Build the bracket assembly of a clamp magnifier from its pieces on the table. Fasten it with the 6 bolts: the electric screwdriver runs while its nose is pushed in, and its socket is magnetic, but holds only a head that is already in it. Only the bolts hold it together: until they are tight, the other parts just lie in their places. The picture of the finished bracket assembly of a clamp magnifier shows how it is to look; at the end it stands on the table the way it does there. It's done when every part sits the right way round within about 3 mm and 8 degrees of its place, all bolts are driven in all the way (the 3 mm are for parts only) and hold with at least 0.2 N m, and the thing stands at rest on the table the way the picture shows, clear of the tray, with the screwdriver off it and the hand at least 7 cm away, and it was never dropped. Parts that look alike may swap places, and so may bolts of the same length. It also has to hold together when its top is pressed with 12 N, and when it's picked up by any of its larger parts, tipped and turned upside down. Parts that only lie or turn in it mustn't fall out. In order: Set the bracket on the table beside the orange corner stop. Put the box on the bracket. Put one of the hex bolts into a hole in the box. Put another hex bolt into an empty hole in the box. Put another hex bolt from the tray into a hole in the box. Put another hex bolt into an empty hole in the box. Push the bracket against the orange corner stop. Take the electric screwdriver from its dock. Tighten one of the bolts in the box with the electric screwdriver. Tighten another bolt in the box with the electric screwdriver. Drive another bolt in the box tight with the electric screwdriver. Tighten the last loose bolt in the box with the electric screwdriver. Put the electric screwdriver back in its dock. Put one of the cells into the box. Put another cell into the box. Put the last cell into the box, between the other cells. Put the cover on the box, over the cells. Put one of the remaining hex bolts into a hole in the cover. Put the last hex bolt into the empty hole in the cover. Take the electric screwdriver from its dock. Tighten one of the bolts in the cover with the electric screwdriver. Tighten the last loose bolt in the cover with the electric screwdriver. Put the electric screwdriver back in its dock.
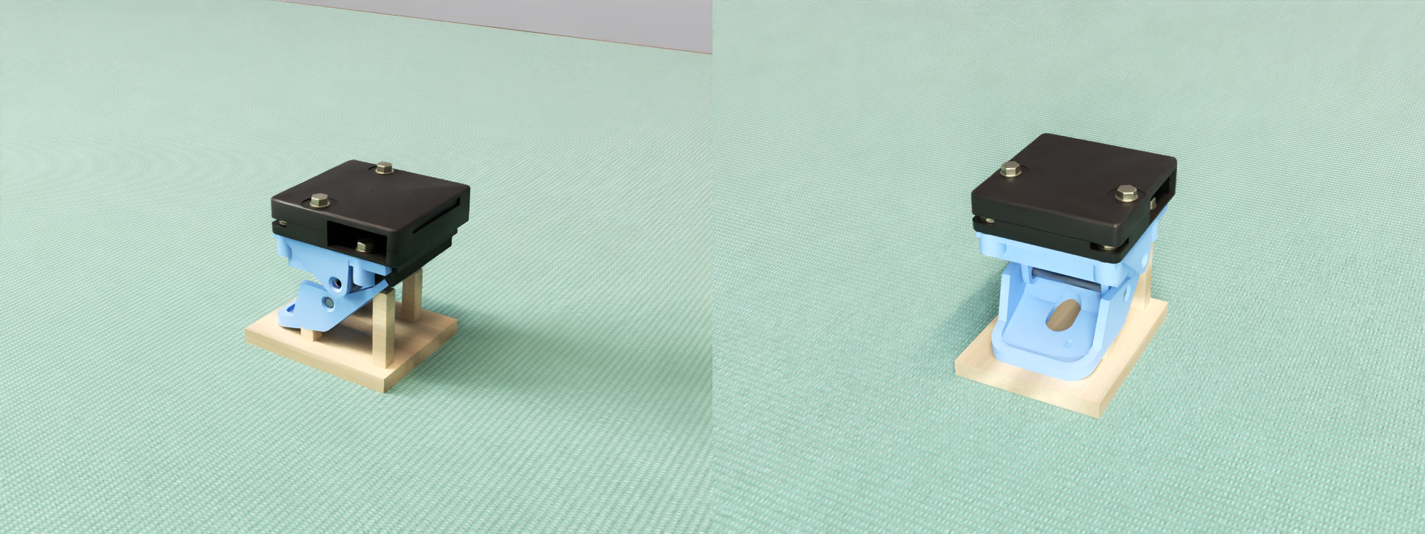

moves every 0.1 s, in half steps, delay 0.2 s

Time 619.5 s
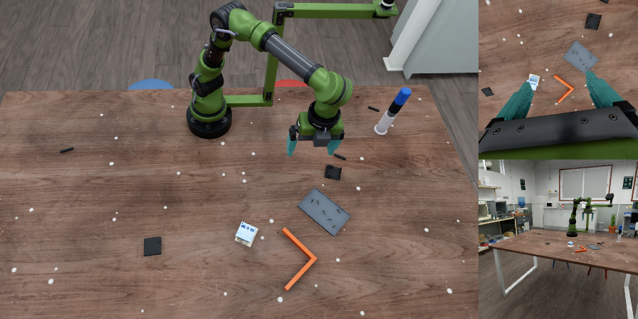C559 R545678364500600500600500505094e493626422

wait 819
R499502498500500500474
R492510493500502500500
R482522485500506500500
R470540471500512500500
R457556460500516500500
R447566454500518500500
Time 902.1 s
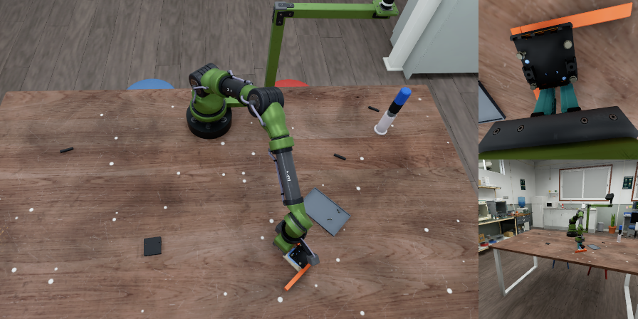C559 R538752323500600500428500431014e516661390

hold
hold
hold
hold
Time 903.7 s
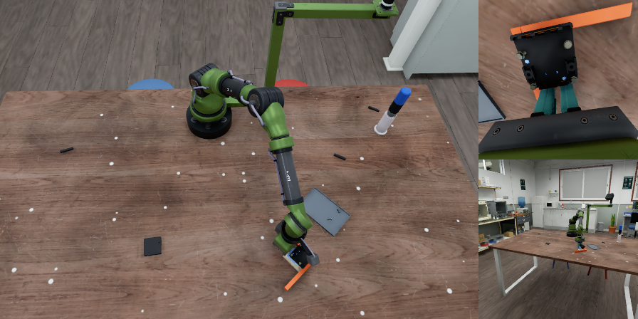C559 R538752323500600500428500431014e516661390

hold
hold
hold
hold
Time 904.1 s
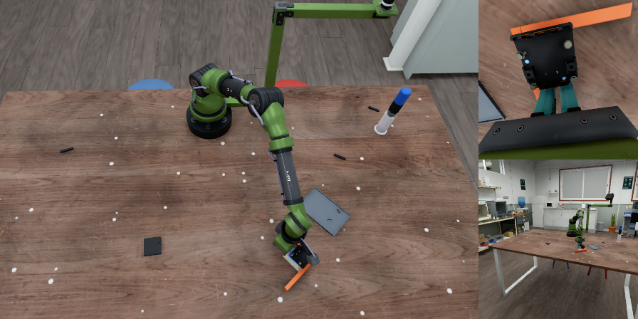C559 R538752323500600500428500431014e516661390

hold
hold
hold
hold
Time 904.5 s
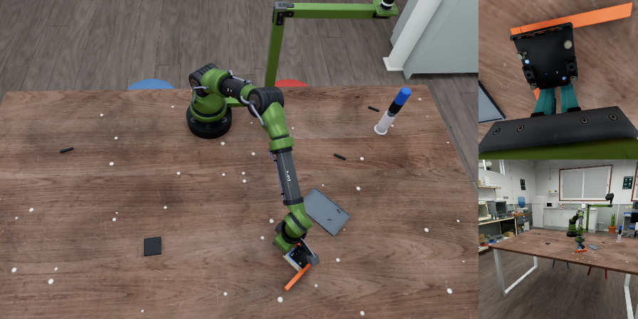C559 R538752323500600500428500431014e516661390

hold
hold
hold
hold
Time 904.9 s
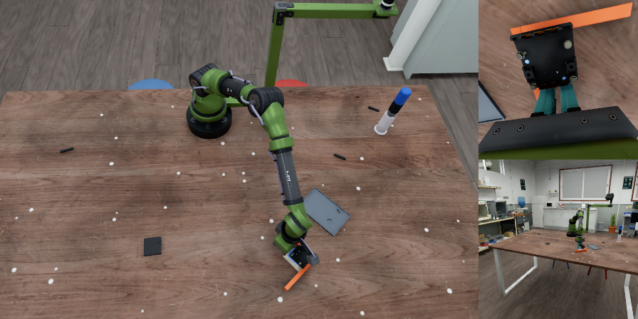C559 R538752323500600500428500431014e516661390

hold
hold
hold
hold
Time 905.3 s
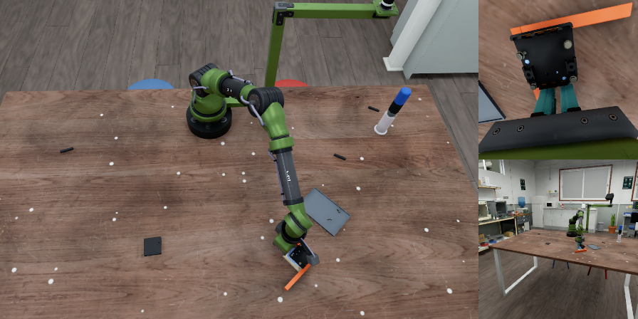C559 R538752323500600500428500431014e516661390

hold
hold
hold
hold
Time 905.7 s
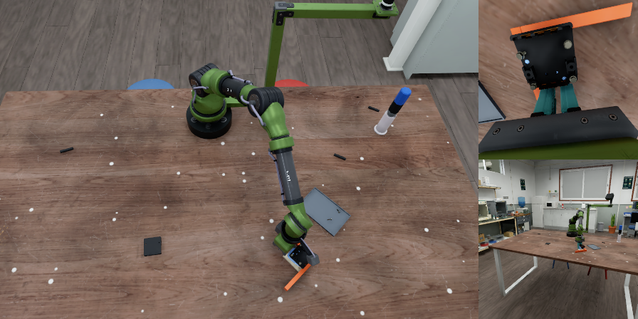C559 R538752323500600500428500431014e516661390

hold
hold
hold
R499498503
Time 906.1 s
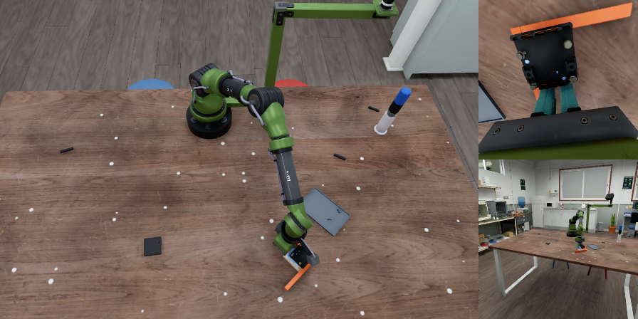C559 R538752323500600500428500431014e516661390

R496492505
R491478509
R491462512
R493446513
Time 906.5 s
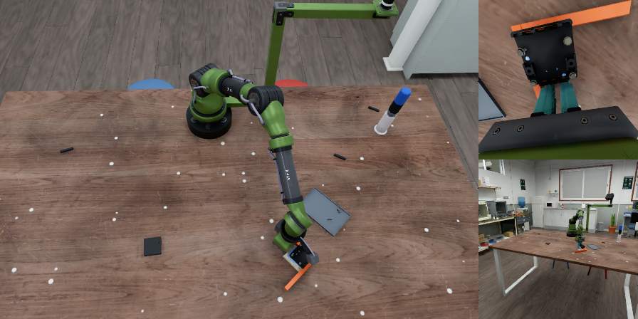C559 R537749324500600500428500431014e516659391

R500436516504494500540
R520442528510482497540
R541454541514470492540
R561468555520458487540
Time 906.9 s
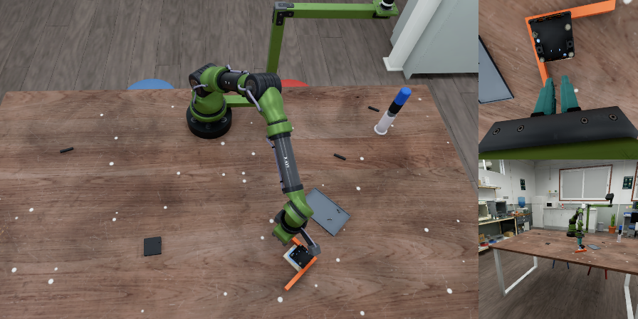C559 R536738327501600502430502428014e514653394

R573478565523450483532
R576482570522448481500
R575484573521450479500
R575484573520454478500
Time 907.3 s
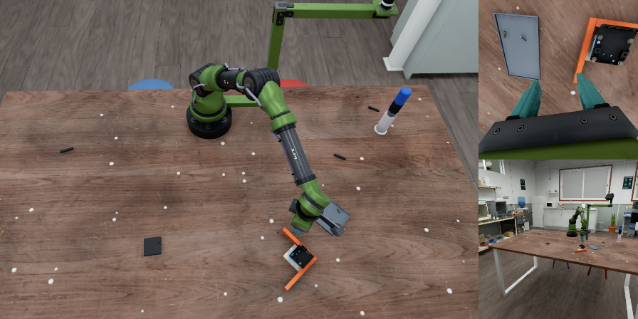C559 R550732339508598517458519411066e513651396

R575484573520456478500
R573484574519456476500
R573484574517458472500
R575484573516460471500
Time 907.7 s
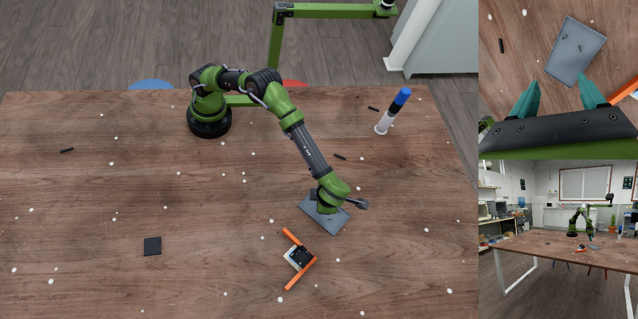C559 R566728355514592535496536407066e514652396

R576484575514462472500
R576484575513464470500
R578484574513466470500
R577484572512468468500
